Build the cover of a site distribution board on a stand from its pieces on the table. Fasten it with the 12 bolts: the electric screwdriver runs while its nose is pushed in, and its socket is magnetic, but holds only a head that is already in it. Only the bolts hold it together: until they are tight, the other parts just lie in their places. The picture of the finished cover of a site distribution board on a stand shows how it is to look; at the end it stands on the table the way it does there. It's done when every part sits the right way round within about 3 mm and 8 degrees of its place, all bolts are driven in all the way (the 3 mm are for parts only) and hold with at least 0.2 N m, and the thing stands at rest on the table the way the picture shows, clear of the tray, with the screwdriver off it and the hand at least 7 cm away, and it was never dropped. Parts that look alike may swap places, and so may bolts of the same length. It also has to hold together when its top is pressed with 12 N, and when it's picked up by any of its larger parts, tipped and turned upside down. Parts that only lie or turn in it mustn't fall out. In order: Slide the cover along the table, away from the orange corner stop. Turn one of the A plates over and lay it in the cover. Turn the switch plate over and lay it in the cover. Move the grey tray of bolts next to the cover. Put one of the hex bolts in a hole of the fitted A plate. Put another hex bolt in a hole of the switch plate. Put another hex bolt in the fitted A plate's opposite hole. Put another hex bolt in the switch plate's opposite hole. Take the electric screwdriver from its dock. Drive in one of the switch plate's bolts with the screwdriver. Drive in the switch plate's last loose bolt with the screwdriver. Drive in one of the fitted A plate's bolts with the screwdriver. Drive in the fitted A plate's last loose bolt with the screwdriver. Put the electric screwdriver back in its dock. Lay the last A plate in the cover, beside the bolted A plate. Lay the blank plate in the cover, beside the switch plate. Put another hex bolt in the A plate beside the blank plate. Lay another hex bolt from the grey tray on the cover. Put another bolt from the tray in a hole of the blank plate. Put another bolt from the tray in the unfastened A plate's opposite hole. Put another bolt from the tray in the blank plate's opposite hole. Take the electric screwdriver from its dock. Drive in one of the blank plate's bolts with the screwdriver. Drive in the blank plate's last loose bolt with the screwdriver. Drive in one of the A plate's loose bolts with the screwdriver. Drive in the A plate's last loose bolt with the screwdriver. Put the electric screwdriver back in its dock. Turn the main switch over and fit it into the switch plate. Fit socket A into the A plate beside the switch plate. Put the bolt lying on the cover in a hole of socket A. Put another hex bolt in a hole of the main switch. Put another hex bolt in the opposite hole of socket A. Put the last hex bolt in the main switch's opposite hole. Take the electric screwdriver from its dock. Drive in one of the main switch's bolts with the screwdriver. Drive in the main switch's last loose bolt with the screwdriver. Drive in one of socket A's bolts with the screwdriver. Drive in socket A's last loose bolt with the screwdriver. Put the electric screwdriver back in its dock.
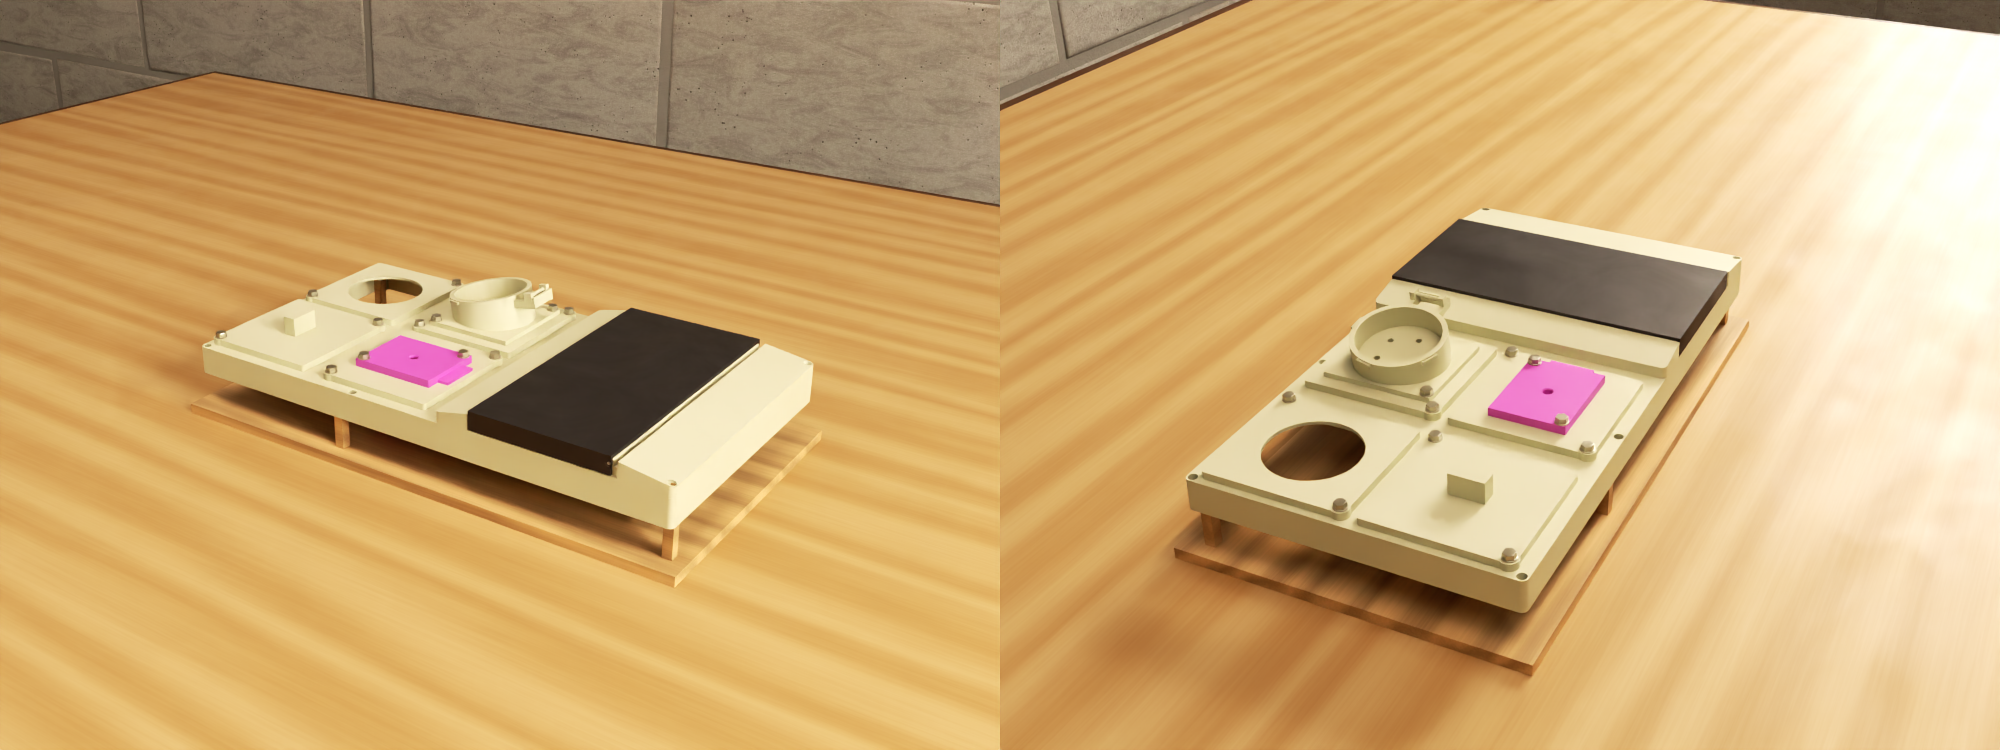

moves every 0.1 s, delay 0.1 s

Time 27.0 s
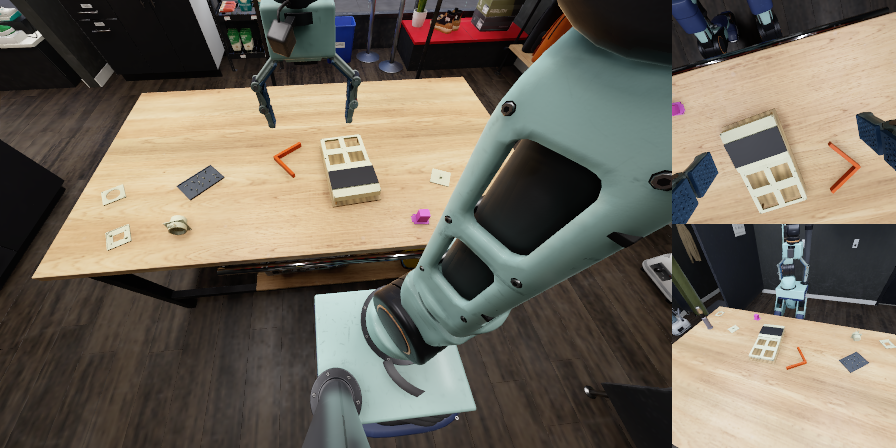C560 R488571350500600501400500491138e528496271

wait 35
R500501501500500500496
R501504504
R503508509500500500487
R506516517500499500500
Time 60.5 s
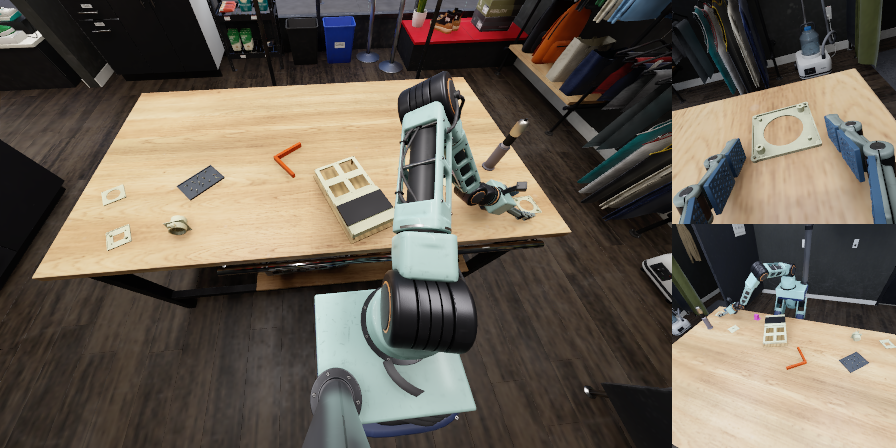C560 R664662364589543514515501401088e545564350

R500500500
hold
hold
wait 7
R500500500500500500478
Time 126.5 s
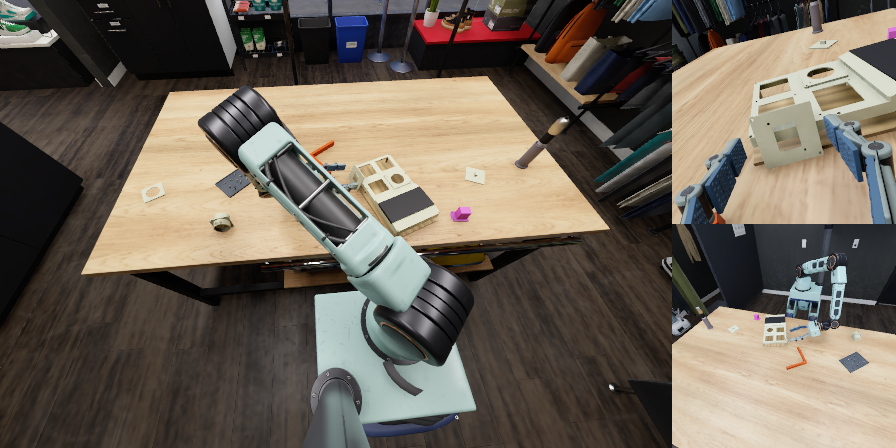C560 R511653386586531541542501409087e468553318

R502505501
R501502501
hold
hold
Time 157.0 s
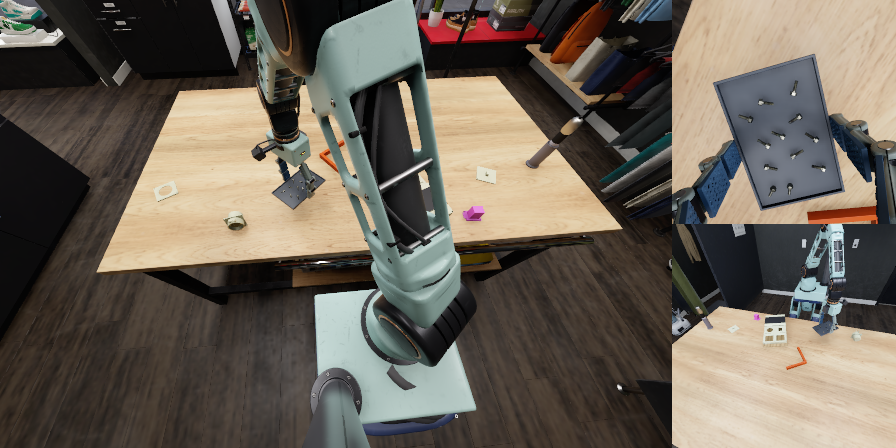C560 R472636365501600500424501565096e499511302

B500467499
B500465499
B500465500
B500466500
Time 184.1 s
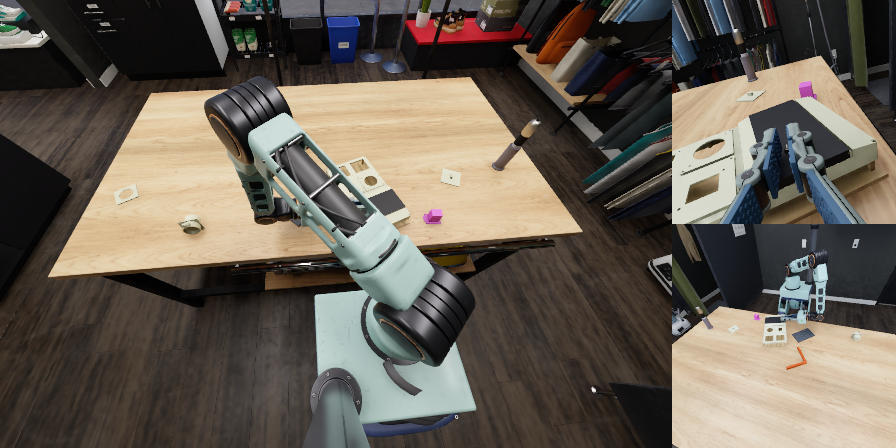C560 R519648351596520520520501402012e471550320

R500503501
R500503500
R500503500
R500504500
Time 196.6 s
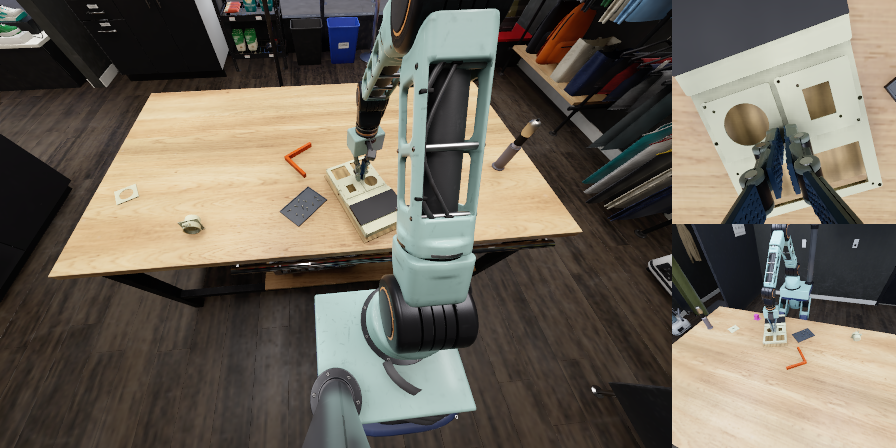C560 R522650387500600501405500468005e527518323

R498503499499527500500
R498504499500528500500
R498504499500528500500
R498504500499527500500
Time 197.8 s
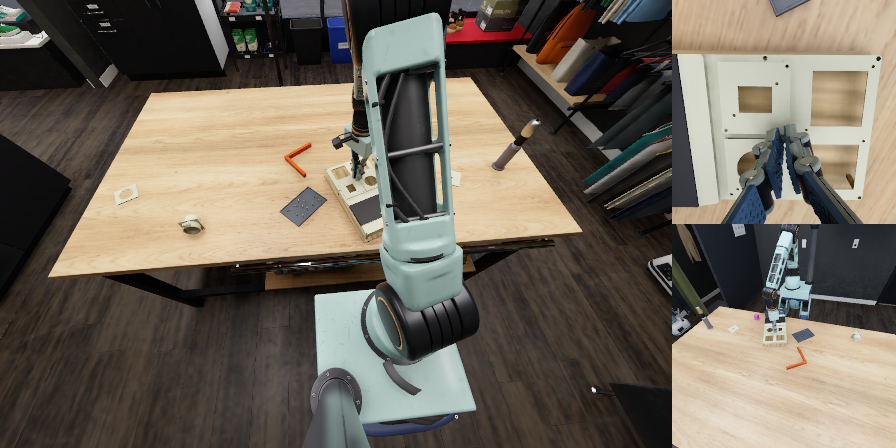C560 R520650388501600500439500579005e514520323

R499504501500527500500
R499504501500528500500
R500504502500527500500
R500504502500527500500
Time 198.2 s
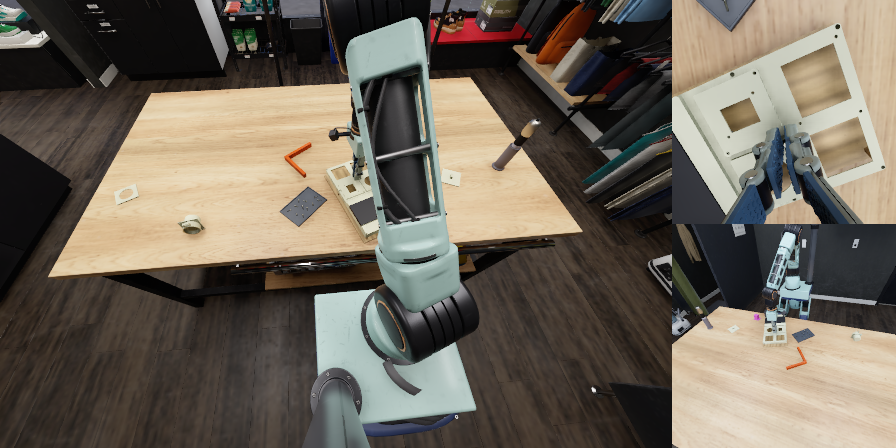C560 R520650388501600500475500597005e510521322

R500504502499528500500
R500504502500528500500
R500504501500527500500
R501505501500527500500
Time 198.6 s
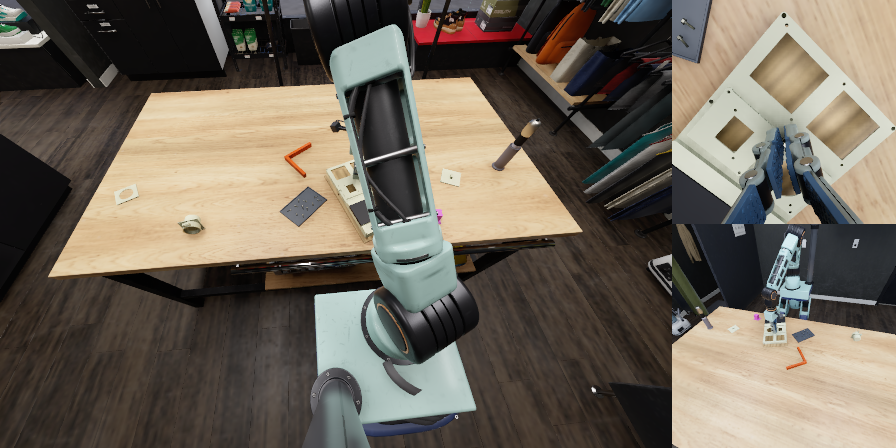C560 R520650389501600500516500599005e506523323

R501504501500528500500
R501505501500528500500
R501505501500528500500
R501504501499527499500
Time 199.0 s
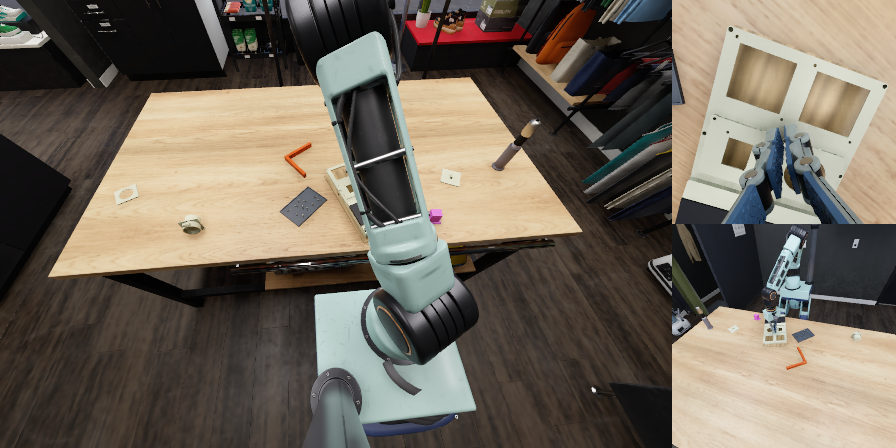C560 R520650390500600500555500584005e503524323

R502505501499527500500
R502504501500528500500
R502505501500528500500
R502505500500528499500
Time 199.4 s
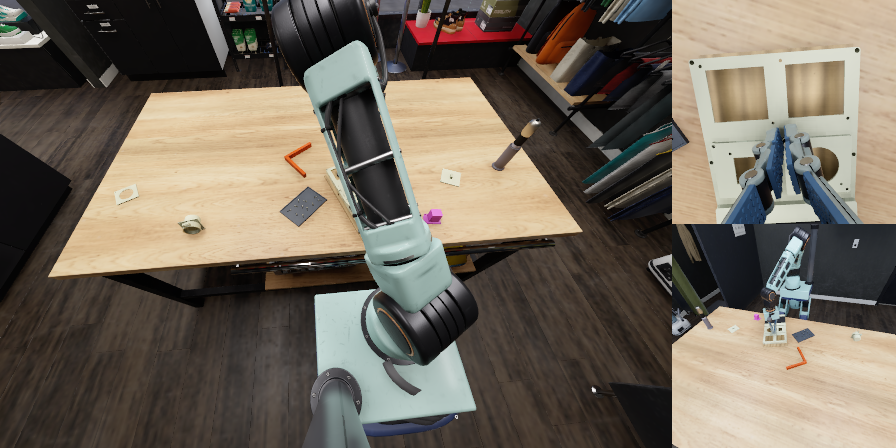C560 R521650390499600499584501555005e499527323

R502504500500527499500
R502504500500527499500
R502505500500527500500
R503504500500528500500
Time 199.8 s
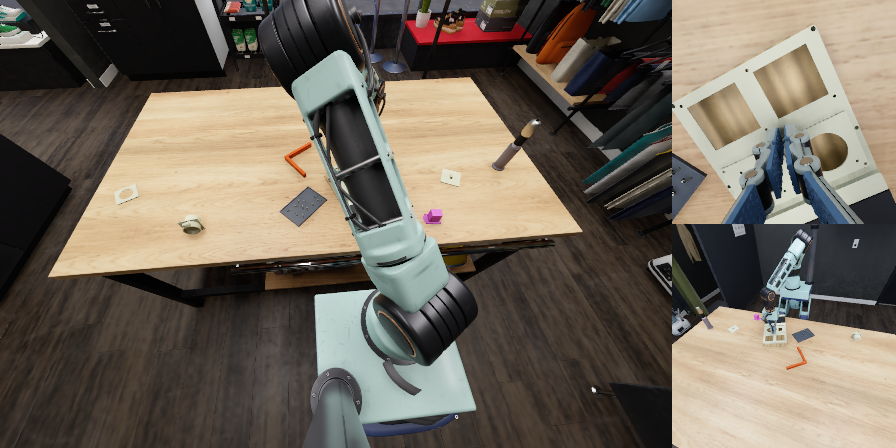C560 R521650390500600499597500522005e495529323

R502504499500527499500
R502505499499527499500
R502505499499521500500
R501505499500509500500
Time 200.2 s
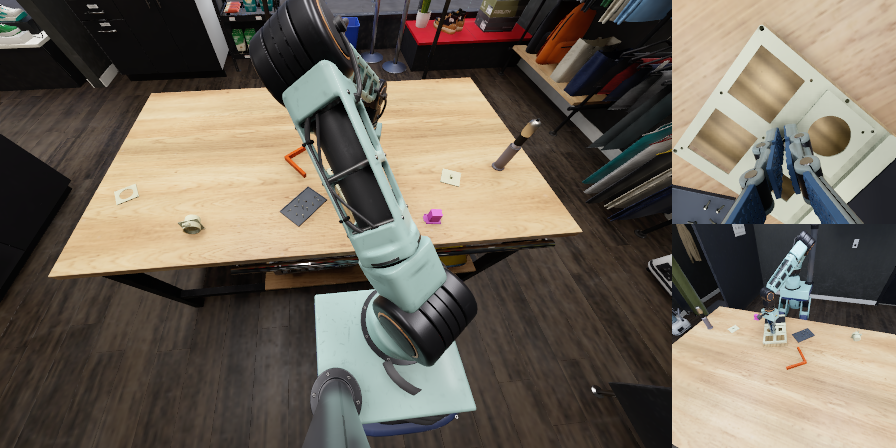C560 R522650390499600499597501477005e492531323

hold
hold
hold
Re508496502
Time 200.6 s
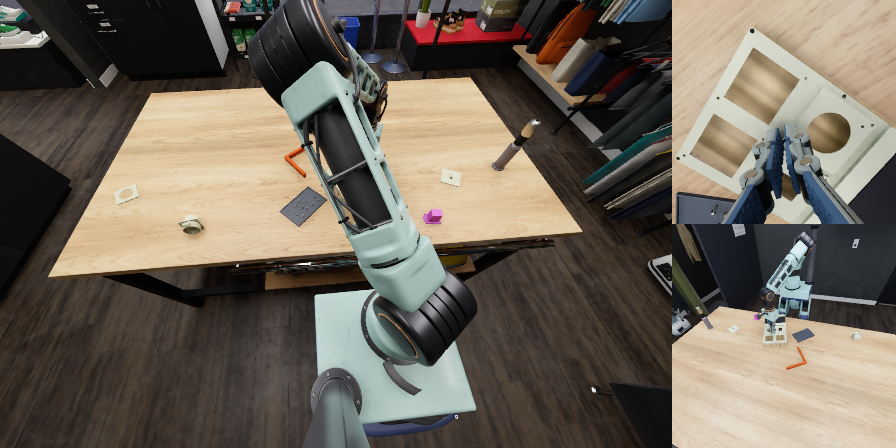C560 R522650390499600499596501473005e491532323

R500503499
R500501499
R500500499
hold
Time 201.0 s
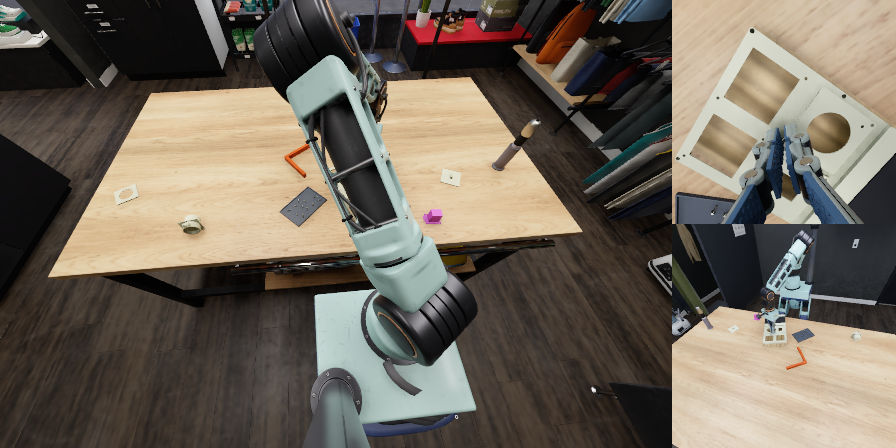C560 R522650390499600499596500473005e493530323

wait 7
R500500500499500500514
R500500500499500500505
hold
hold
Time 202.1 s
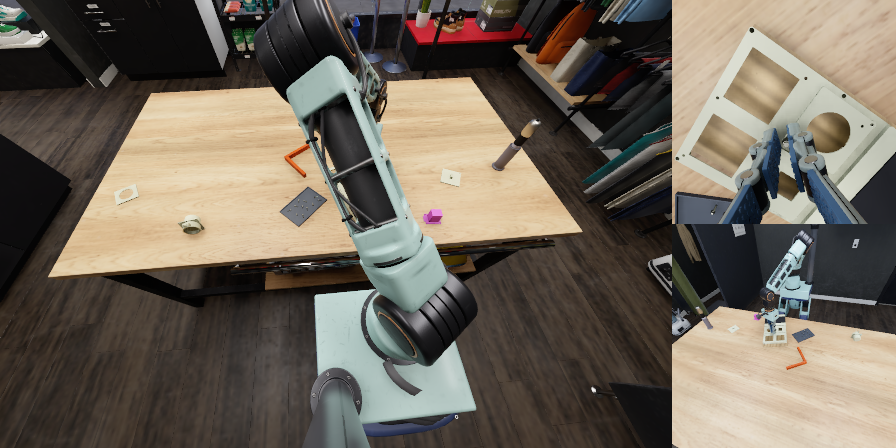C560 R522650390499600499596500473011e493530323

R500499500
R500496500500499500500
R500493500500496500503
R500493500500485500500
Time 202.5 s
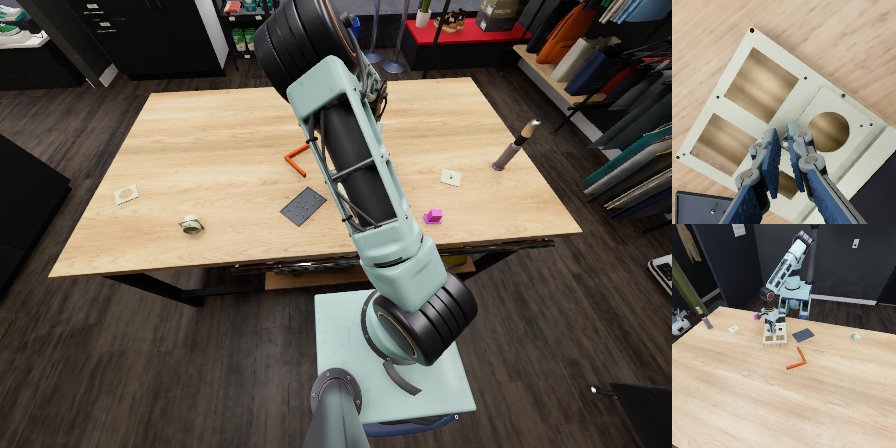C560 R522649390499600499596500473011e493530323

R500495500500474500506
R500496500500468500500
R499497500500466500504
R500497500500465500500
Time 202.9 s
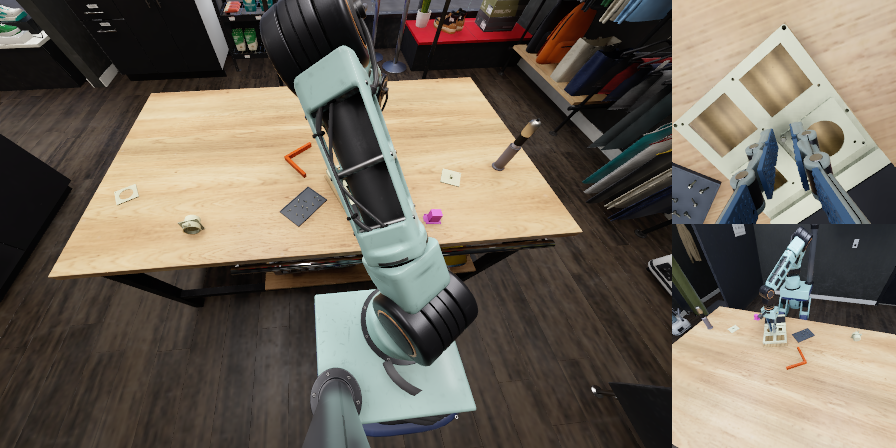C560 R522647390500600499600500508017e497527322

R500497500500464500504
R501497500500464500500
R500497500500465500500
R500498500500472500500
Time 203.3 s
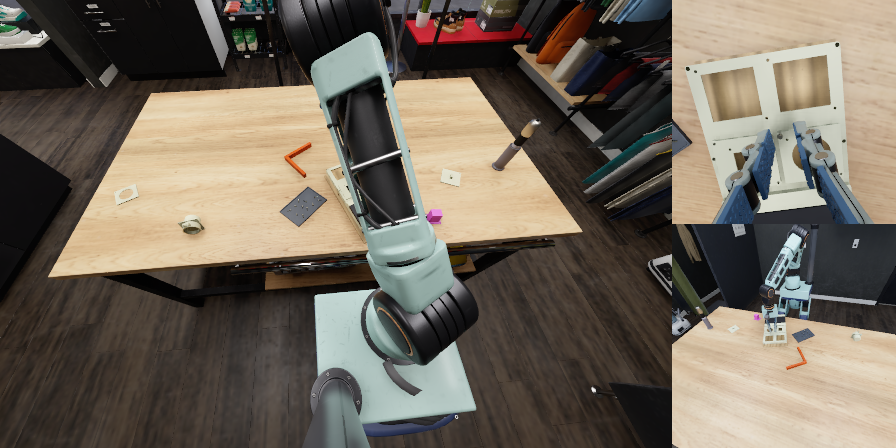C560 R523645390501600499581500558024e502523322

R500499501500480501500
R500499501500488501500
R501499500500496500505
R500500500
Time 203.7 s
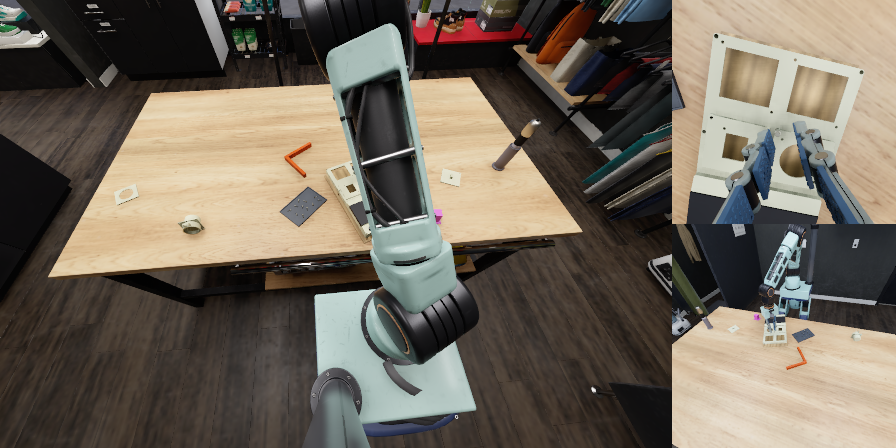C560 R523645390500600499558501581024e506522322

hold
hold
R500500500500500500497
hold
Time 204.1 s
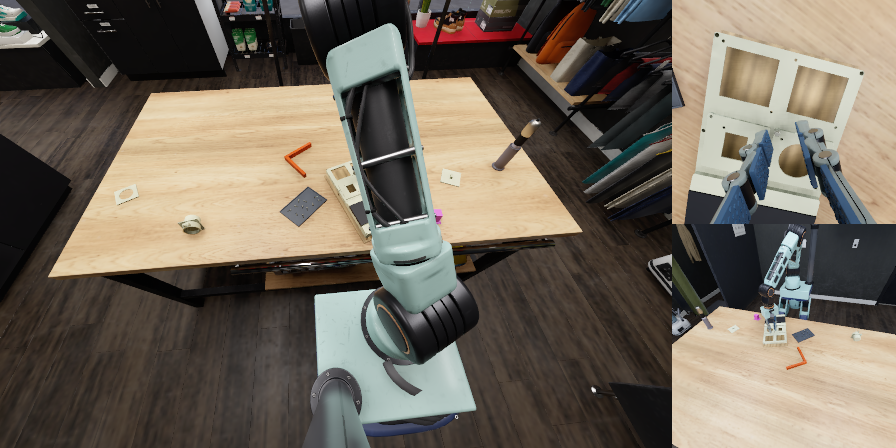C560 R523644390500600499558501581029e506522322

hold
hold
hold
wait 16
R499498499
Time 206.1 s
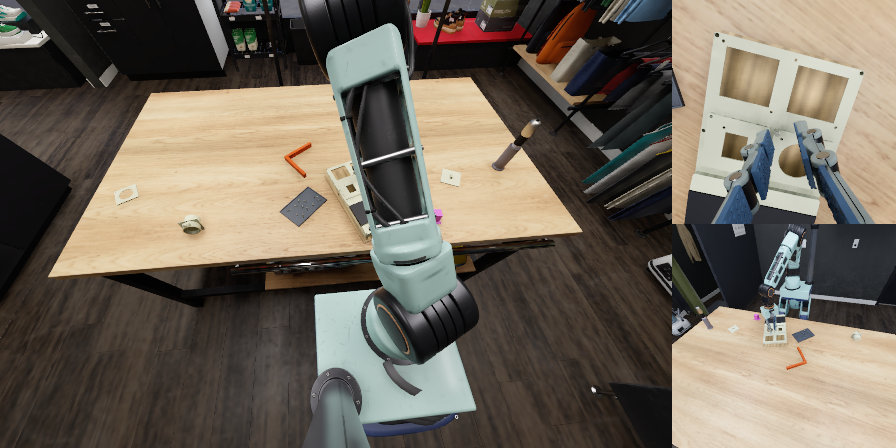C560 R523644391501600499558501581026e506522322

R497496498500499500500
R490496494500496500500
R481497490500491500505
R470501485500487500500
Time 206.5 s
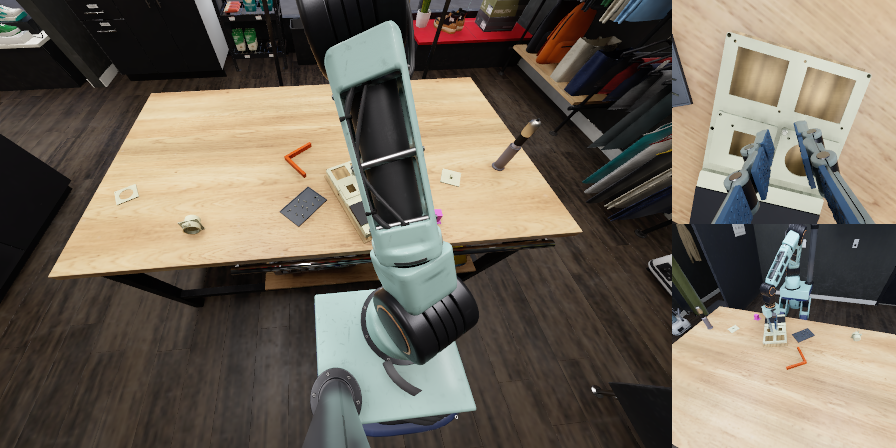C560 R520643389500600499554501584026e505521320

R463505480500484500503
R459507479500482500500
R459507480500482500500
R458508480500481500500
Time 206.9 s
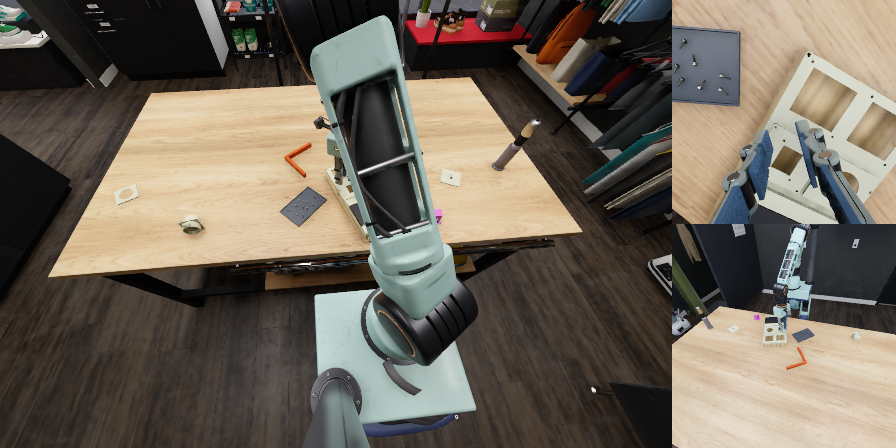C560 R503645381501600500532500595029e501518314

R459508481500482500500
R460509480499482500500
R461509480499482500505
R459508479500482501500
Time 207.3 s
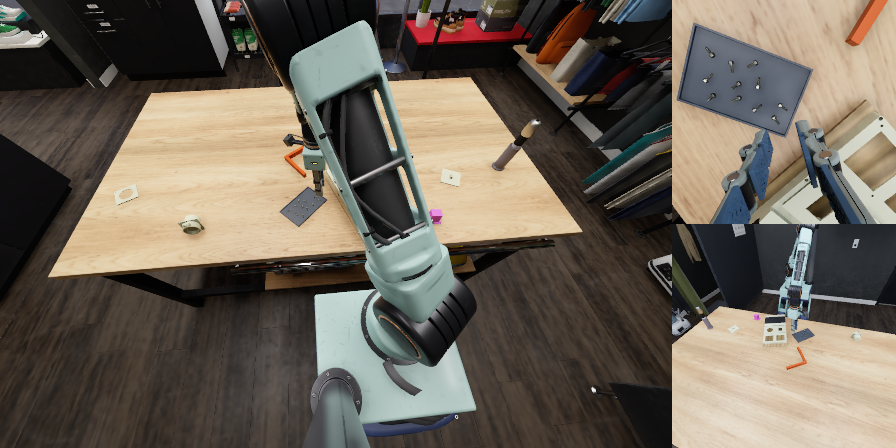C560 R486649372502600499504501600029e495517309

R458508479500481501500
R460508481500482500500
R463508483500484500497
R472510487500488500500
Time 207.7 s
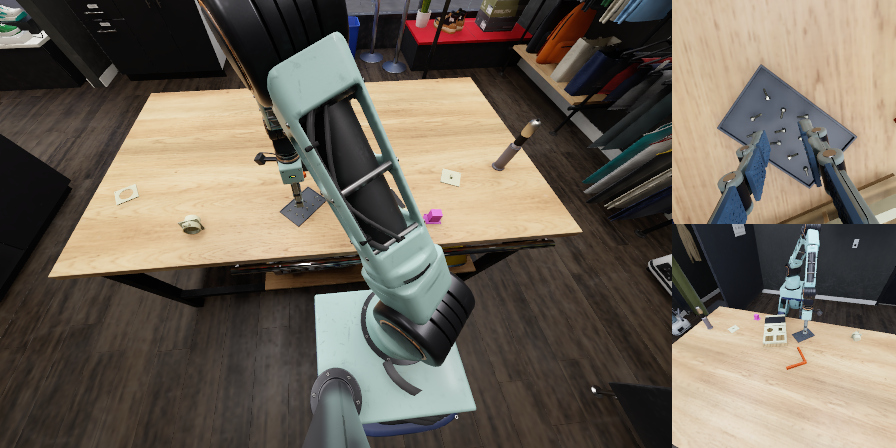C560 R468653363501600500477501597034e489518306

R482513491500491501500
R491512495
R497509498
R498504499500499500500
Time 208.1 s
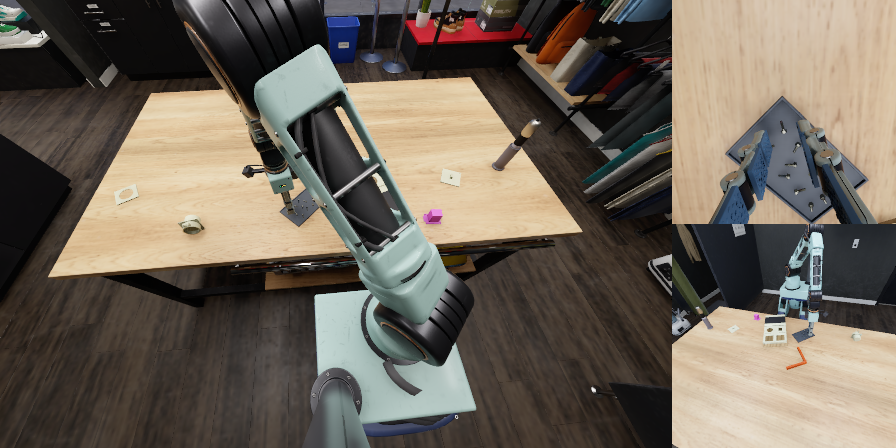C560 R461658360501600500467500594031e485521306

hold
hold
hold
hold
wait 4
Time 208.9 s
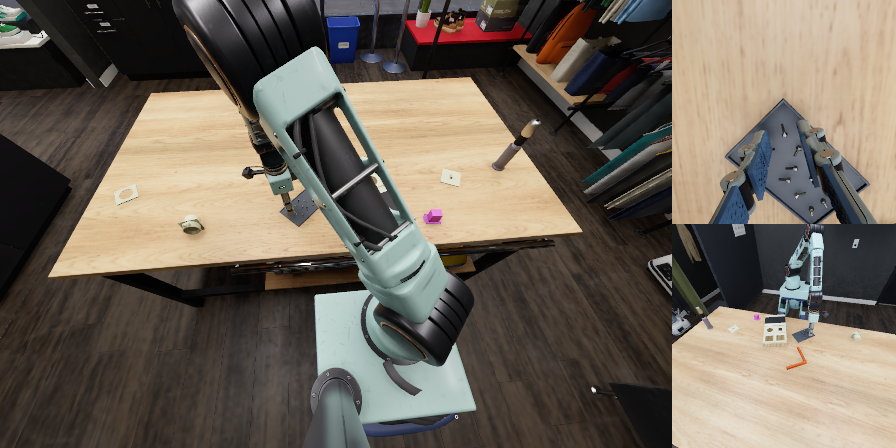C560 R461658360501600500466500594031e485522306

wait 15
R500500500500500500490
R500501501
R501503501500500500482
R501504500
R501504500
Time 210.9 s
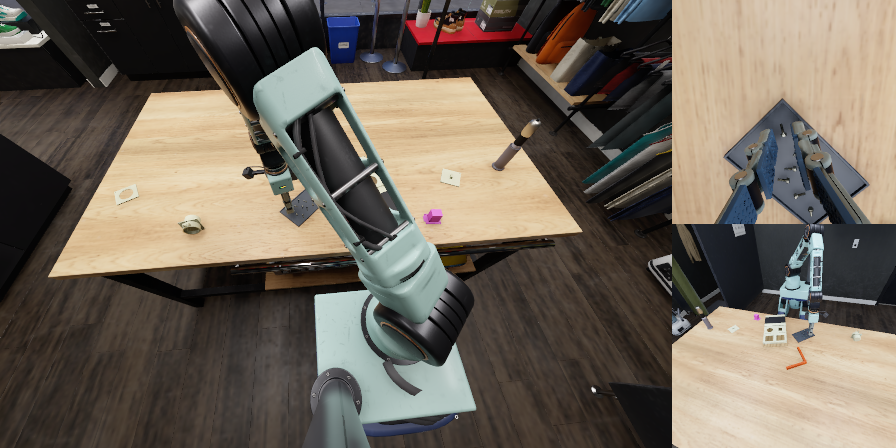C560 R461659360501600500466500594012e485522306

R500504500
R500503500
R500503500
R500503500
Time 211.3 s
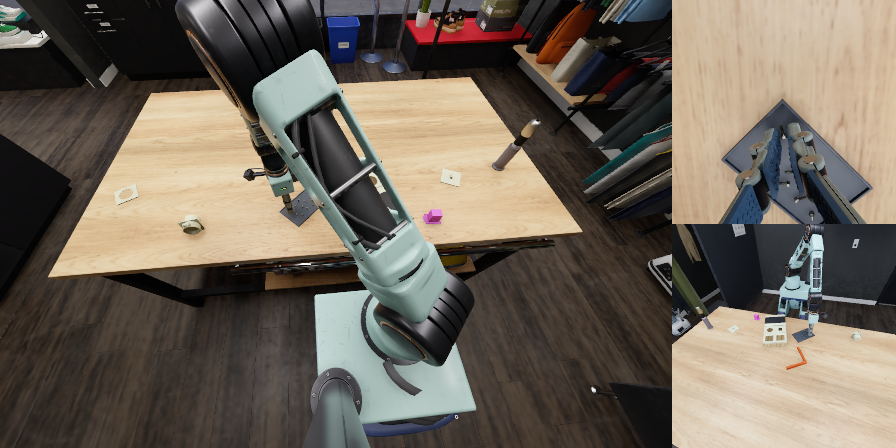C560 R461660360501600500466500594010e484523307

R500503500
R501503501
R501504500
R500500500
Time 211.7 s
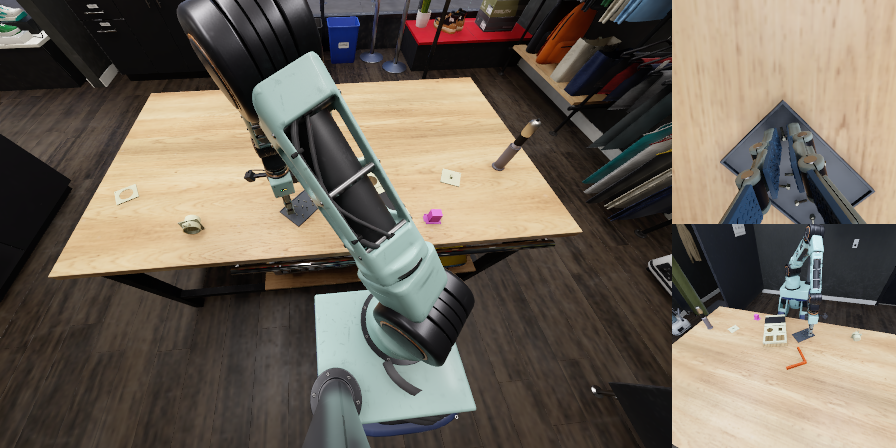C560 R461661360501600500466500594010e484524308

hold
hold
hold
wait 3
R500500501500500500497
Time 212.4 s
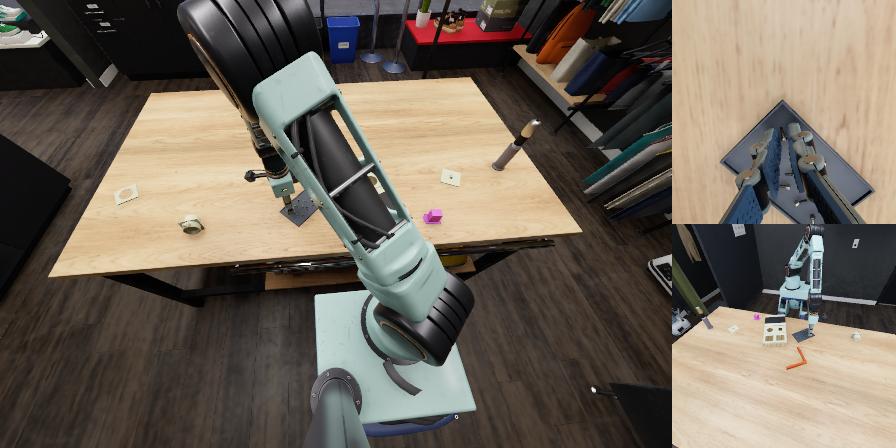C560 R461662360501600500466500594010e484524308

hold
hold
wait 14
R500498500499499500500
R500495499
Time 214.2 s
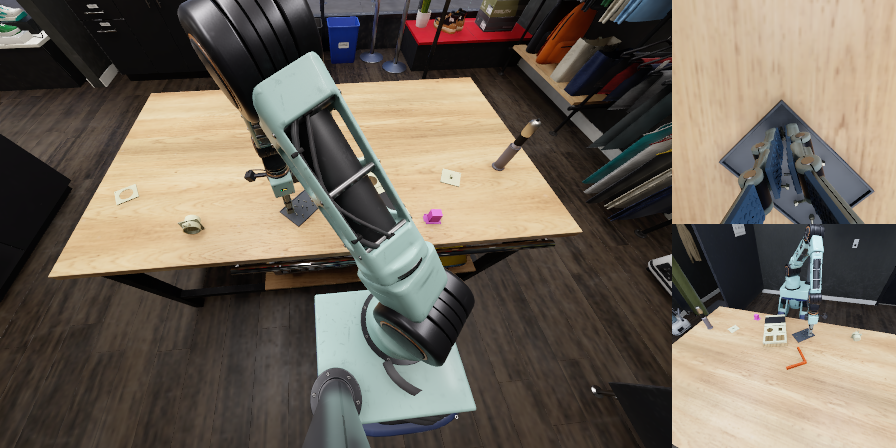C560 R461661360501600500466500594007e484524308

R504487499500495500500
R509477499500489500500
R515469499500481500500
R520465498500473500500
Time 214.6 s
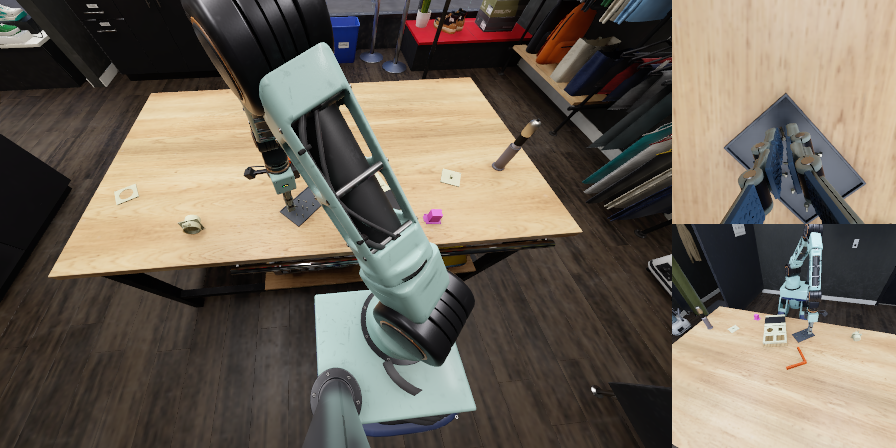C560 R463656360501600499458501591007e487520306

R524466496500467500500
R526471497500465500500
R526479497499464500500
R525487497499464499500
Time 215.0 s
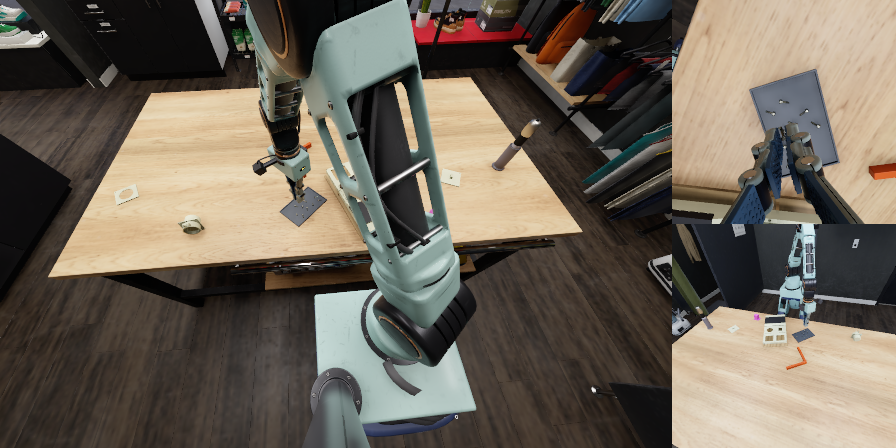C560 R471643359500600501426500567007e501510301

R526493497499464499500
R526498497500463500500
R526501497500463500500
R526501496500464499500
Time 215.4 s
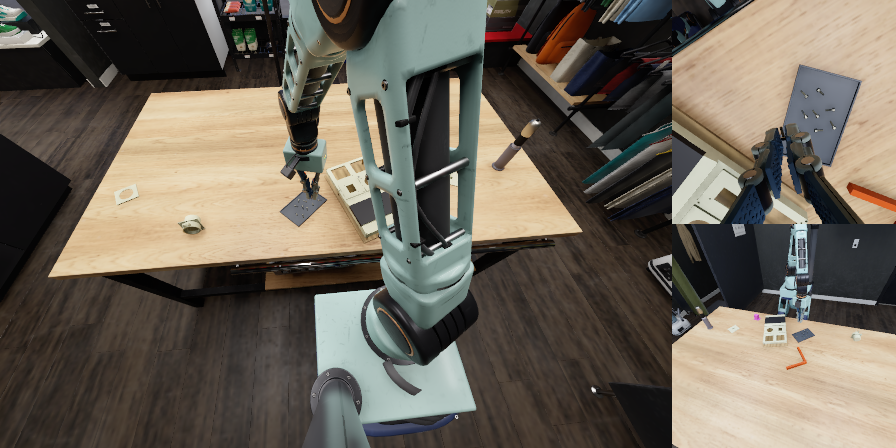C560 R483638357500600500401500511007e511506300

R526500497499464499500
R527499497499463500500
R527499498500463500500
R527499498500463500500
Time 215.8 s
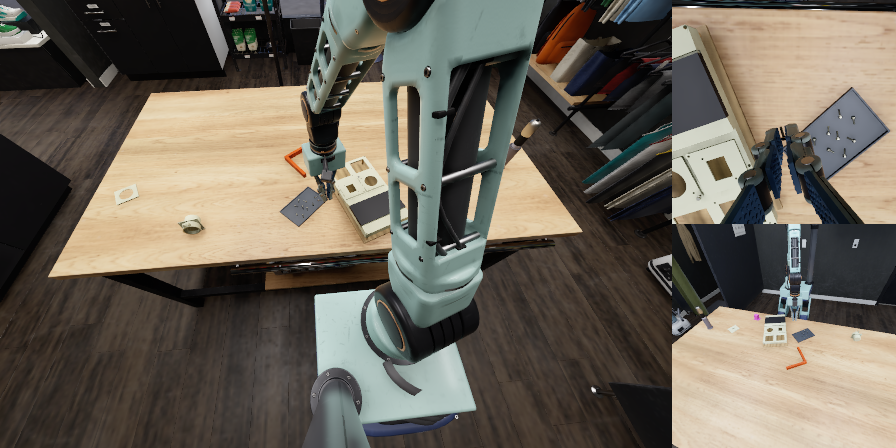C560 R493638356500600500407500464007e518504299

R526502498500463499500
R526506497500464499500
R526511496500463500500
R527515497500463500500
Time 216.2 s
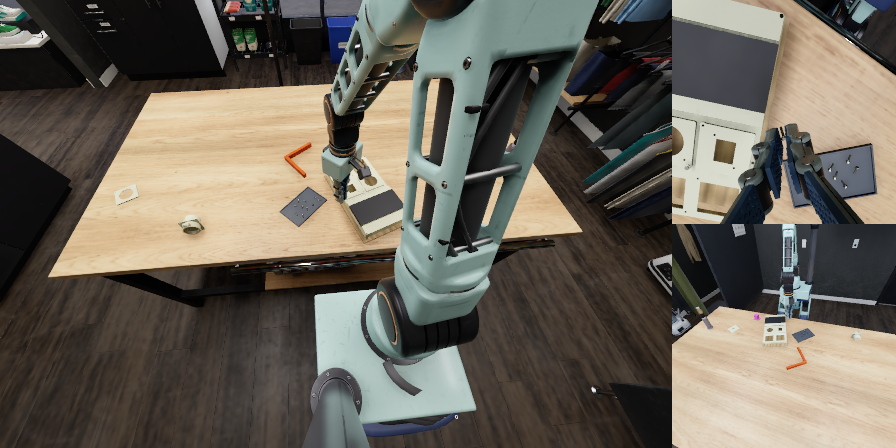C560 R506639354500600500445500416007e525503299

R527515497500464499500
R525511497500465500500
R520508497500470500500
R515507498500479500500
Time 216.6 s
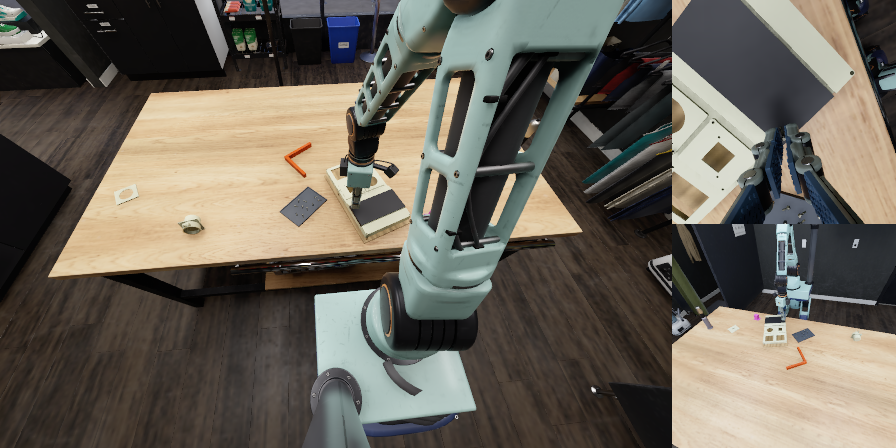C560 R518644353499600500496500400007e532504302

R509506499500488499500
R504505500500495499500
R501503500
R500501500500500500500
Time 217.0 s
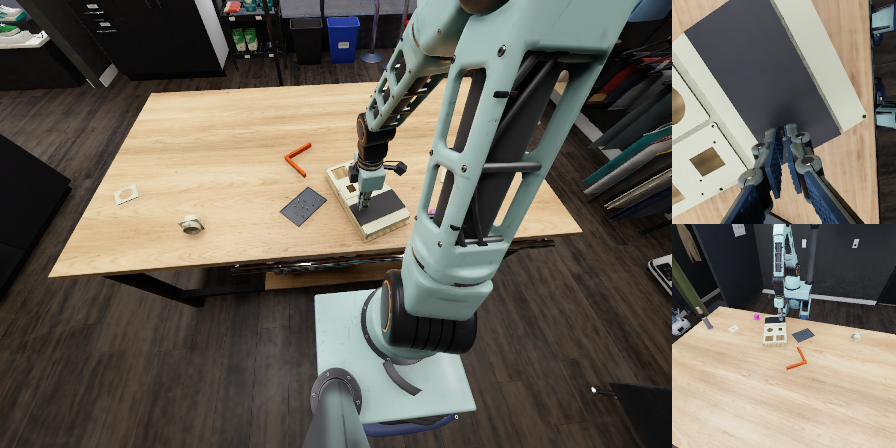C560 R522647352500600500518500402007e534505304

R500500500
hold
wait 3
R500501500
R500502500
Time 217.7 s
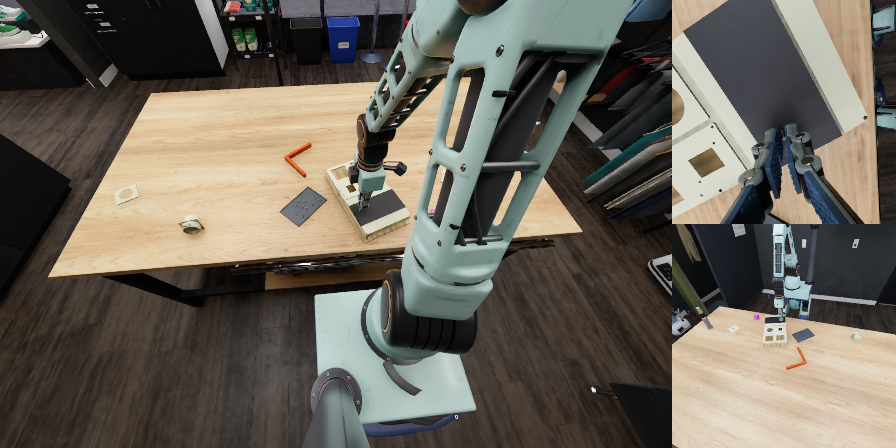C560 R522647352500600500518500402007e534505304

R500503500
R499503500
R499503500
R500500500
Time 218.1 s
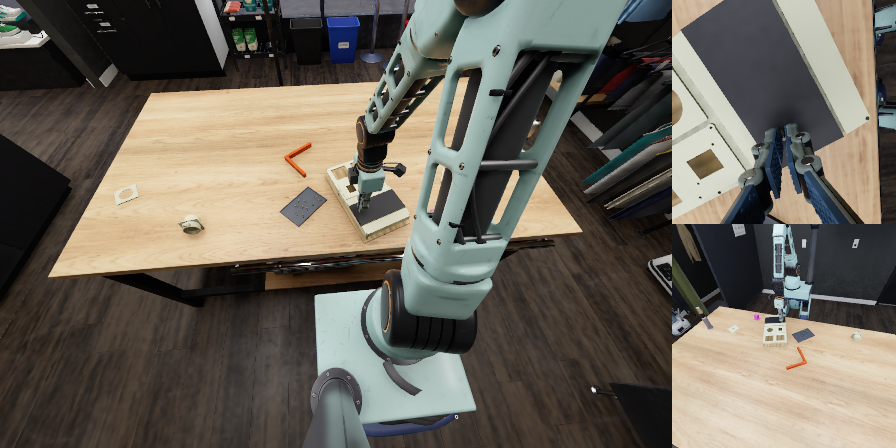C560 R522649352500600500518500402007e534505305

hold
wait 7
R500500500500500500505
hold
hold
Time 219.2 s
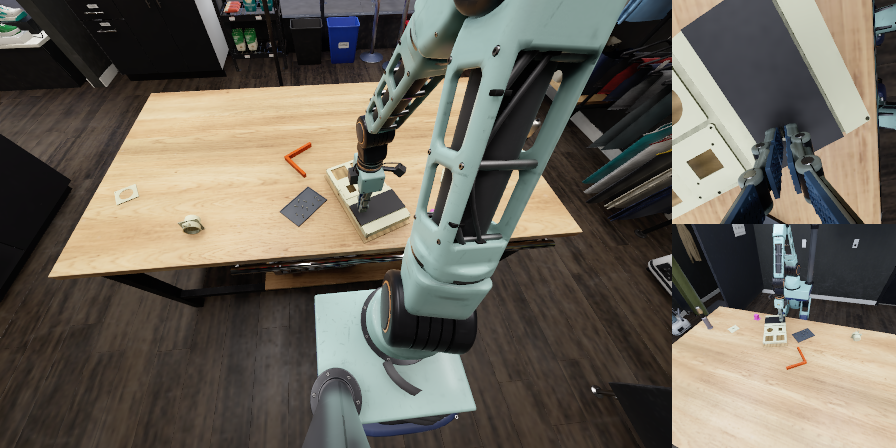C560 R522649352500600500518500402009e534505305

hold
R500499500
R500497500500500499500
R499496500501499493500
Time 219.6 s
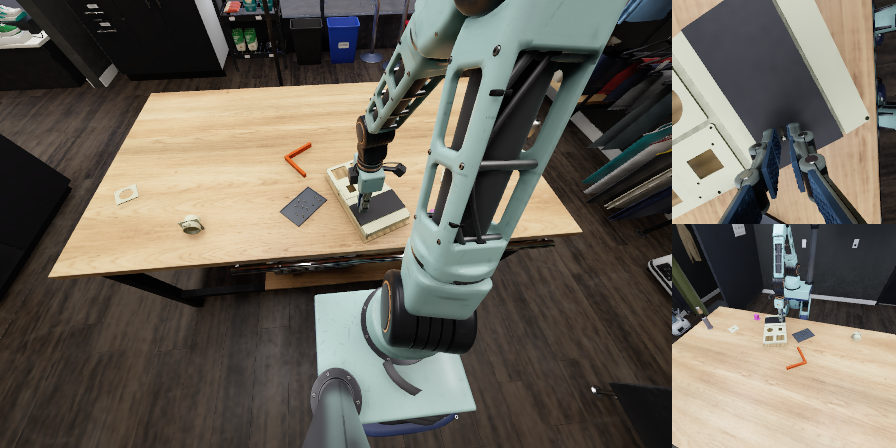C560 R522648352500600500518500402012e534505305

R499495500503499485500
R498496499504500477506e462502499
R498498499505500471500e458509508
R498499501506500468510
